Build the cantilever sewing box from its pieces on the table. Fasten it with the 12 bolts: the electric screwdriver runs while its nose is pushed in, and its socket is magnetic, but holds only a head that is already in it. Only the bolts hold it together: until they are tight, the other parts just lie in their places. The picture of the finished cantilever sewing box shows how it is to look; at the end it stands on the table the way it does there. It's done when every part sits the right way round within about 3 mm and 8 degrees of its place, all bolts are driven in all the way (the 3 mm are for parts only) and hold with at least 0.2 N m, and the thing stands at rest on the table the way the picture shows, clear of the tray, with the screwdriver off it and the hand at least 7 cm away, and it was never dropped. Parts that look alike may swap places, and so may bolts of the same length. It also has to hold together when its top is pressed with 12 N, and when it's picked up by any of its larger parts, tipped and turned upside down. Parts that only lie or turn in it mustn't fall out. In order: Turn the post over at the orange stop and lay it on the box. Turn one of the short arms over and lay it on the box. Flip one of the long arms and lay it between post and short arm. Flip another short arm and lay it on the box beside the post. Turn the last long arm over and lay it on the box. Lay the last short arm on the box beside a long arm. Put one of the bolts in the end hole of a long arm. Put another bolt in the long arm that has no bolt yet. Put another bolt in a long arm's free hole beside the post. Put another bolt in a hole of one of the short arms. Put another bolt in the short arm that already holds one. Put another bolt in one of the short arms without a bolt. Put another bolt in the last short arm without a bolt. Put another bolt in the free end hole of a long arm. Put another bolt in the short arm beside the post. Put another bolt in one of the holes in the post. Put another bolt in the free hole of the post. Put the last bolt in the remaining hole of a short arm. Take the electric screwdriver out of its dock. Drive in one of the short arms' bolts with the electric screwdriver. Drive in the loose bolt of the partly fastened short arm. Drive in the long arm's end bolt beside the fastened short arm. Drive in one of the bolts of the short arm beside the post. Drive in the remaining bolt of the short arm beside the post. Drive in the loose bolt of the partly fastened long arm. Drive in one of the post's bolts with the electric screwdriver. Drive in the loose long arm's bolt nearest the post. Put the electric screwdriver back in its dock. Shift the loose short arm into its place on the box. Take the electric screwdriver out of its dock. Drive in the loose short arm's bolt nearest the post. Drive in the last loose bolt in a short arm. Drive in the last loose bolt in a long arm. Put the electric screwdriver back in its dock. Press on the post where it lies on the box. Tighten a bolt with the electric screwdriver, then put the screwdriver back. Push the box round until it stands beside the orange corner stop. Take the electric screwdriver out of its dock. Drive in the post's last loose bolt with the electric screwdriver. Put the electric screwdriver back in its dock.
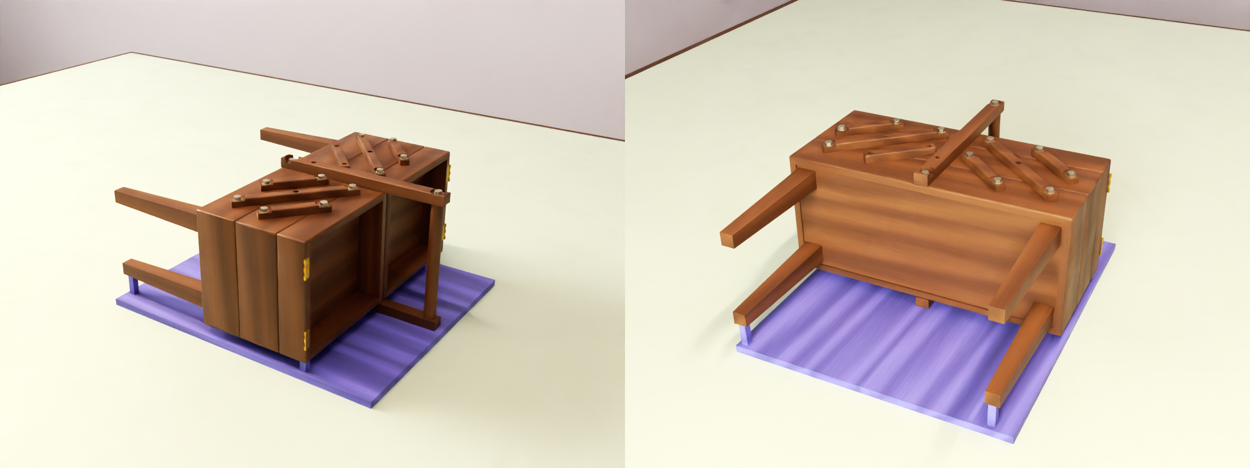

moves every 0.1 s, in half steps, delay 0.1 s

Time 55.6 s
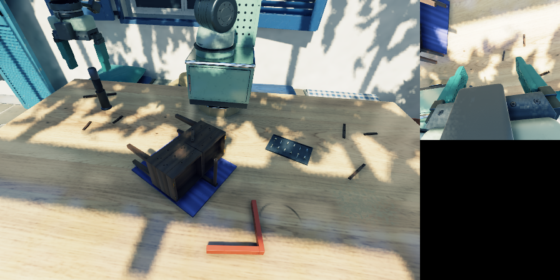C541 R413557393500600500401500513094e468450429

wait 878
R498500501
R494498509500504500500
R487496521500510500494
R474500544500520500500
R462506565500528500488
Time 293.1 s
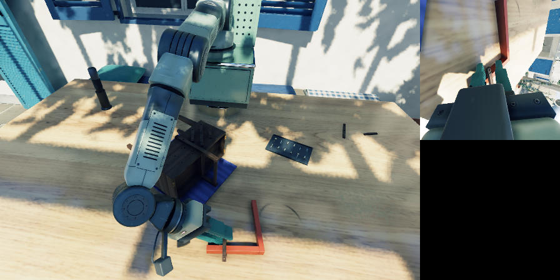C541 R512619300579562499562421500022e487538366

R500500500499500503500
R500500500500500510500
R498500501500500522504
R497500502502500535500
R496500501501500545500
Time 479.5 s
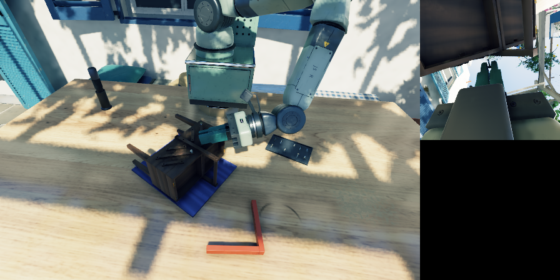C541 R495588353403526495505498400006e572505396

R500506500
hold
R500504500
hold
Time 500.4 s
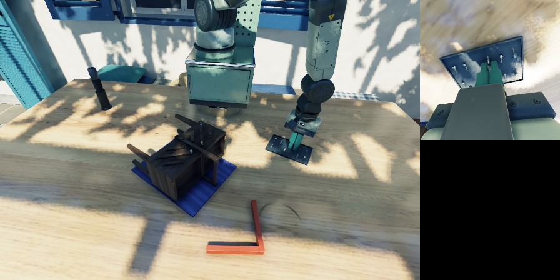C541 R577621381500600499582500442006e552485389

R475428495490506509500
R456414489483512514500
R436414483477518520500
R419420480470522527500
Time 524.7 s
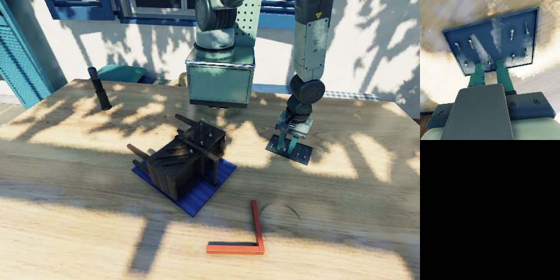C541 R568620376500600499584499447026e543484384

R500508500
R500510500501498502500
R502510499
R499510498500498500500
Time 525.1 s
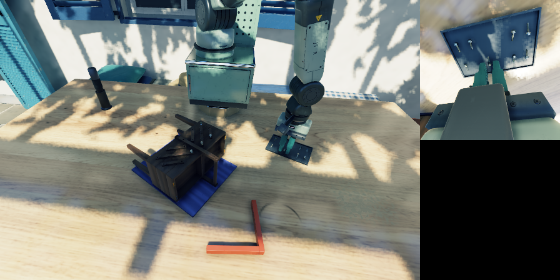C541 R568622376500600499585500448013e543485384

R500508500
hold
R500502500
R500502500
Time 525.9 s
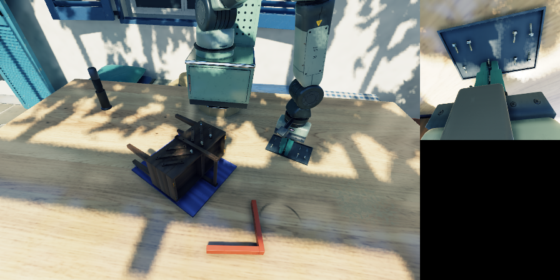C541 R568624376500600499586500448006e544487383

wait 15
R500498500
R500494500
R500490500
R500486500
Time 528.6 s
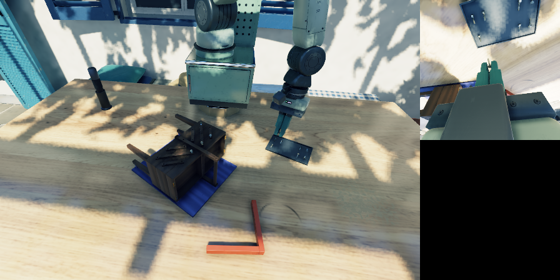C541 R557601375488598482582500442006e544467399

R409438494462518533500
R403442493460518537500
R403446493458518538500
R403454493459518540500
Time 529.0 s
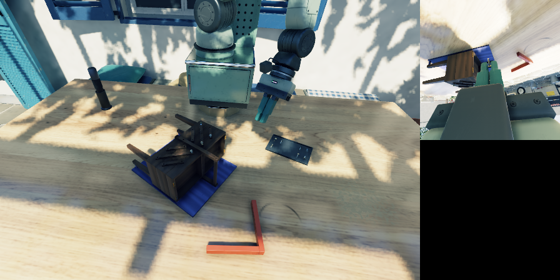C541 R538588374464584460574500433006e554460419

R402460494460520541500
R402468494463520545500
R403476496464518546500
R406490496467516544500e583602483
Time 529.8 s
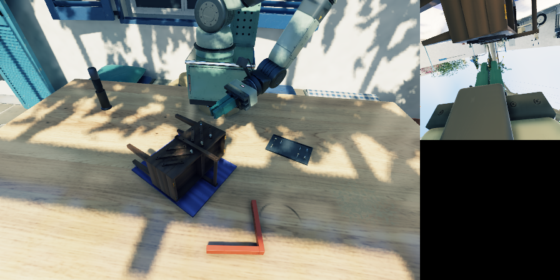C541 R502583372421529446556500417006e579488418

R490526500
R497516499500502500500
hold
hold
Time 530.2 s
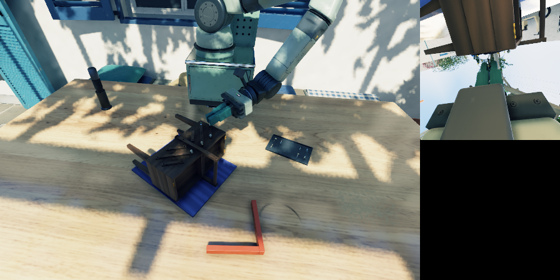C541 R501588372419525447555500416006e582499415

hold
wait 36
R500502500
R500506500
R498508501
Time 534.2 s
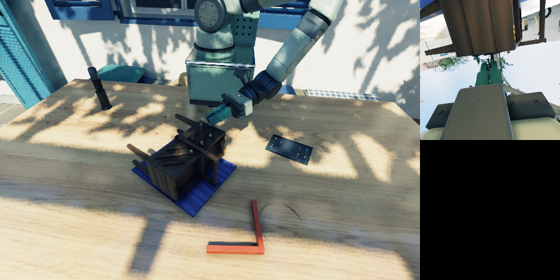C541 R501588372419525447555500416006e582499415

R498506501
R500504500
R500504500
R500504500
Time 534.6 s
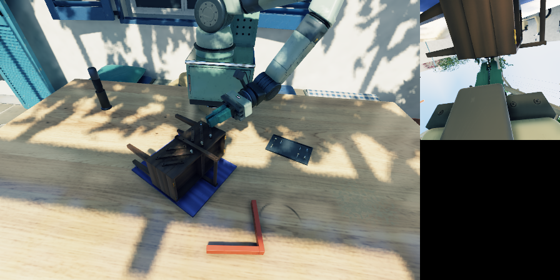C541 R501589372419525447555500416006e583501414

hold
R500502500
R500502500
R500504500
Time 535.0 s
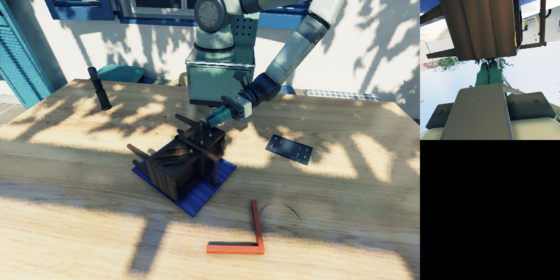C541 R500590372419525447555500416006e583502414

hold
hold
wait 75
R500500500500500500515
R500500500500500500504
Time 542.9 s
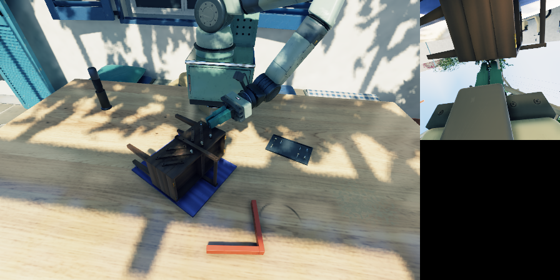C541 R500590372419525447555500416006e583502414

hold
hold
hold
hold
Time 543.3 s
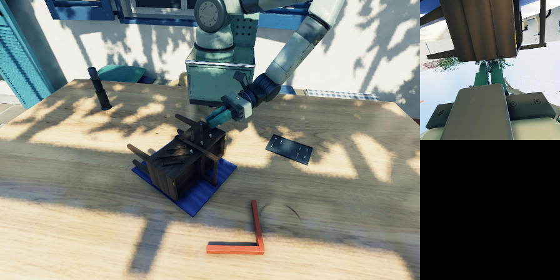C541 R500590372419525447555500416010e583502414

R500498500
R500496500
R500492500
R500488500
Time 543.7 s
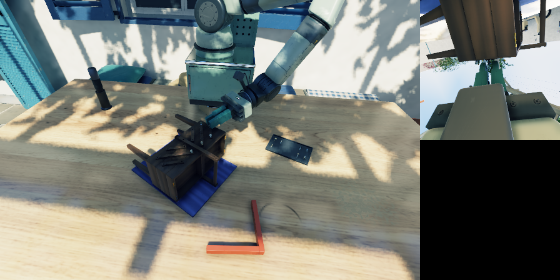C541 R500590372419525447555500416010e583502414

R506486501502500499500
R516486499504498495500
R534490496507494486506
R562494495512490475500
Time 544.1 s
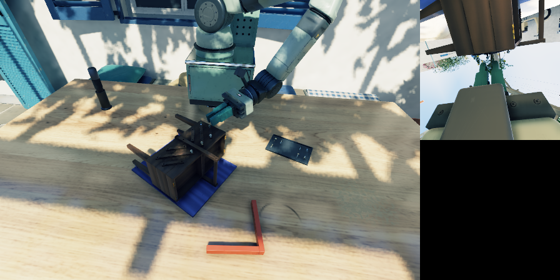C541 R502587372420527447555500417010e582497415

R585502493519488468505
R600514491522486461500
R604526490525484459500e457430515
R608532492527482458500
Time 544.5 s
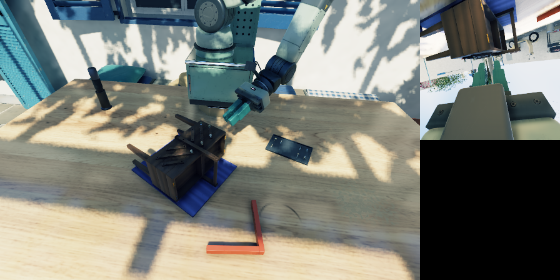C541 R518587371432549446561497421015e574480419

R608536495528482459504
R608538495529482461500
R606542493530482463506
R605544492532482462500
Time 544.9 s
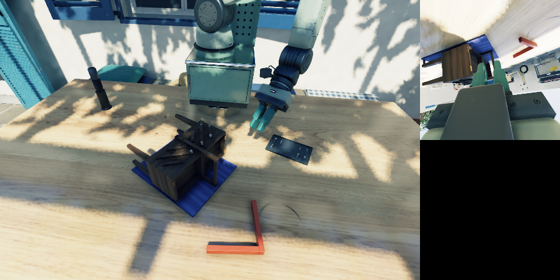C541 R540594370457576451570494429019e566471419

R601548492530482463500
R601550492531480464500
R598554494531480467504
R595556491532482469500
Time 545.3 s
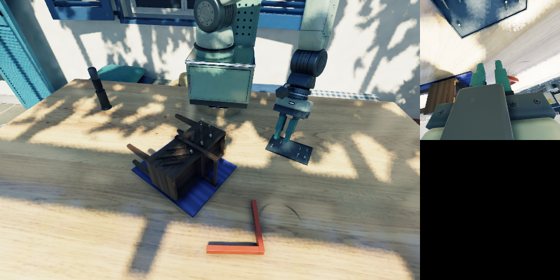C541 R561604368484593466577490437021e561471410

R585556493530484473500
R567552496523488477500
R549546498518490483500
R529534500510494491500
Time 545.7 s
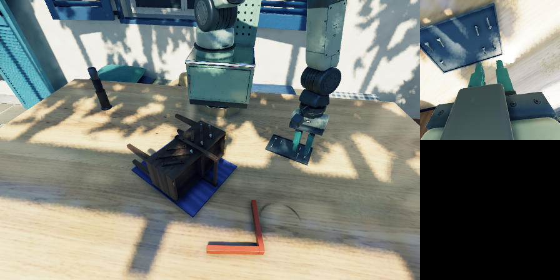C541 R578615367505599484581487443025e549481390

R512520499
hold
hold
R500500500502500499500
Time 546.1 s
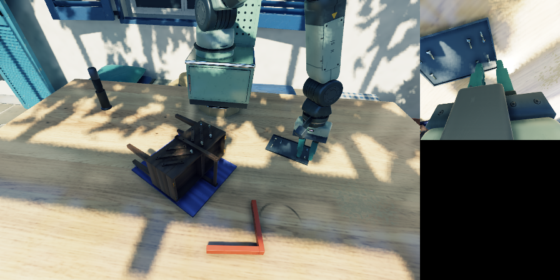C541 R582619367509599489582486445025e547486385

hold
hold
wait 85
R500502500500498500496
R500504500
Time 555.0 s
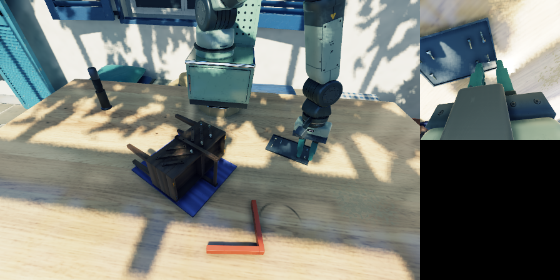C541 R582619367510599490582486445025e546487384

R500508500500496500488
R502510499502496499500
R502512499502496499500
R502510499
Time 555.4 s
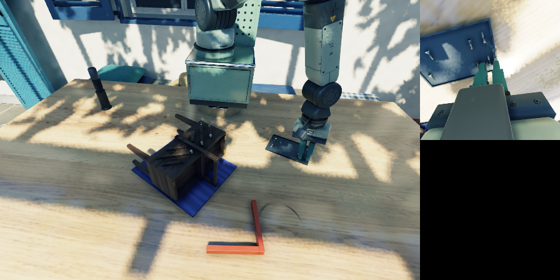C541 R583621367510599490584486447013e546488384

R503508501500498500500
R500506500
R500506500
hold
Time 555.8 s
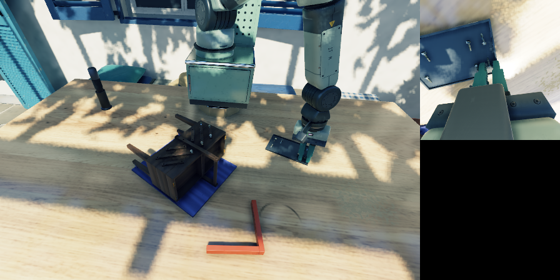C541 R583623367510599491584486448013e546490383

hold
R500500500500500500487
hold
hold
hold
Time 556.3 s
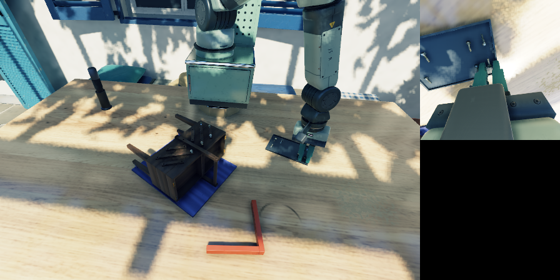C541 R583623367510599491584486448008e546490383

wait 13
R500498500
R500496500
R499492498
R499488498
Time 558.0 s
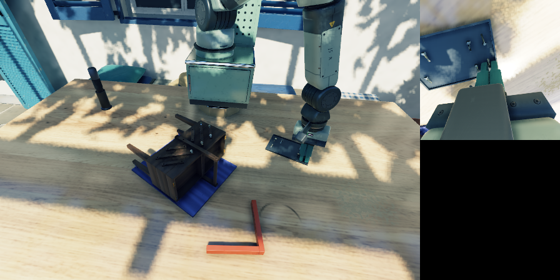C541 R583623367510599491584486448006e546490383

R497482499
R494472499498502501500
R482452495493508504500
R469436490490514507500
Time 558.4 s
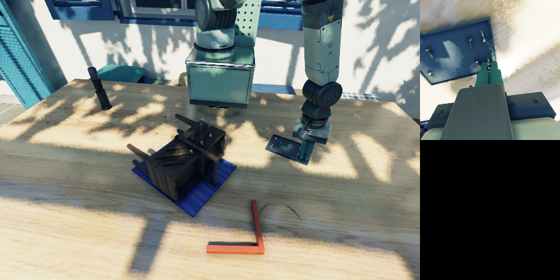C541 R582619366510599490584486448006e544487383

R452426486486520512500
R436426483483528518500
R422434478481534522500
R412442473479538526500
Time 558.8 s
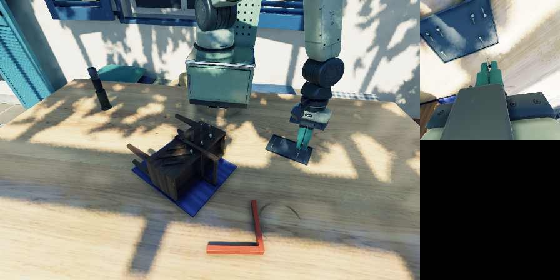C541 R573605364500598480577487438006e543473393

R406450472479538529500
R403454471480540531500
R398458470480544535500
R398464470483544536500
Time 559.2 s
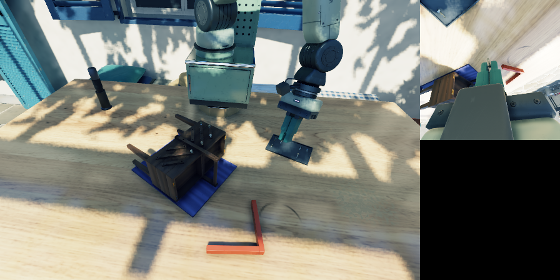C541 R554594358475592469559489420006e544466401

R396468471484542537500
R392472469488542539500
R393476471491542540500
R392480469494544541500
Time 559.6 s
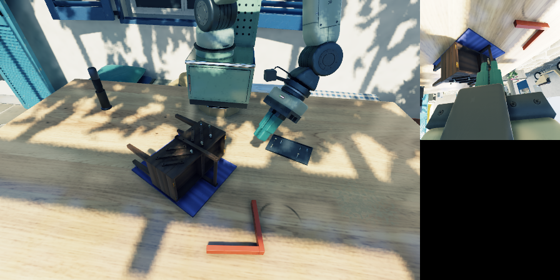C541 R533587352444578472535492407006e545468400

R398484470495542539500
R397486468498540540500
R399490469502540539500
R401494471504538538500
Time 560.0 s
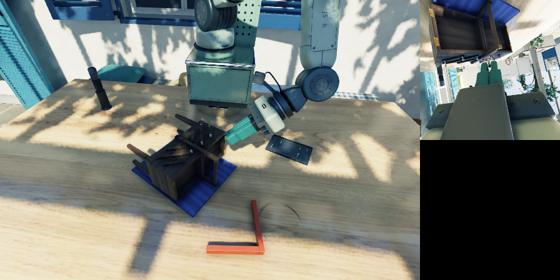C541 R511583345419558491507495400006e546479390

R403502471505536535500
R407508473508534533500
R425516478508528526500
R446520484506520520500
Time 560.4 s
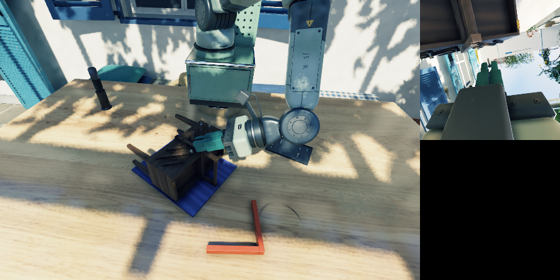C541 R491583339408535517481497402006e542496377

R466520489503512512500
R482516495502506506500
R494508499
R500504500
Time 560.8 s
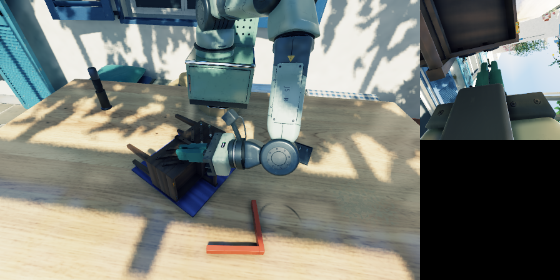C541 R483586337407525528471498404006e538508372

hold
hold
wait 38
R500502500
R500504500
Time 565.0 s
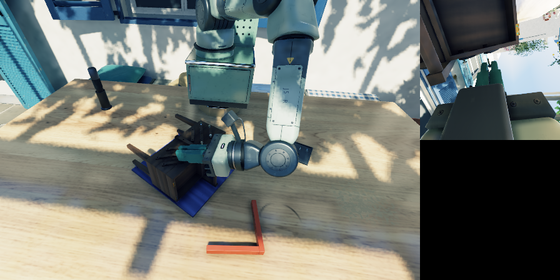C541 R483587337407525528471498404006e538508372

R500506500
R501508497
R501508497
R500506500
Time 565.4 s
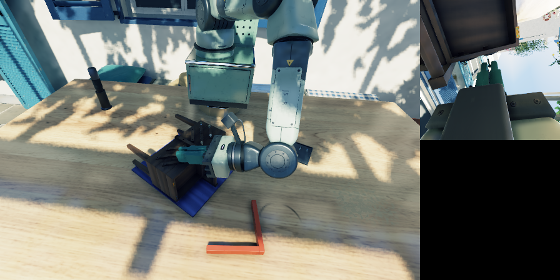C541 R483588337407525528471498404006e538510371

R500504500
R500504500
R500504500
R500504500
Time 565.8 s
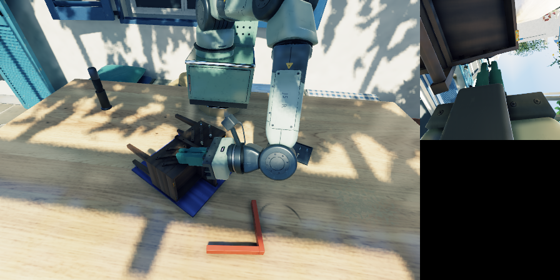C541 R483589337407525528471498404006e538510371

R500504500
R500504500
hold
hold
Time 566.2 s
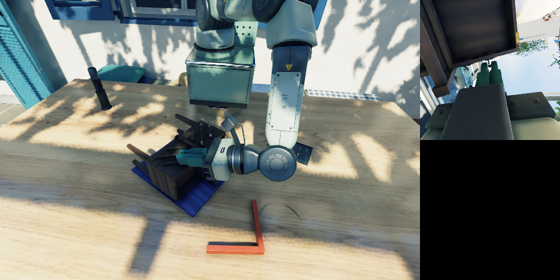C541 R483590337407525528471498404006e538511371

hold
hold
hold
hold
hold
